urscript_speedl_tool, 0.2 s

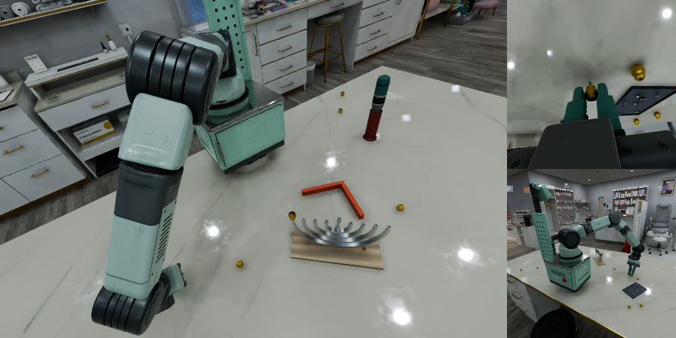R -282 537 219, -20 85 48, -92 0 -38, 17. Camera 1330, -10 68 72, 99 15 0

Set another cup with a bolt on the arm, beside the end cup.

speedl(in_tool([-0.005, 0.000, -0.008, 0.00, 0.00, 0.00]), a=5)
rq_move(216)
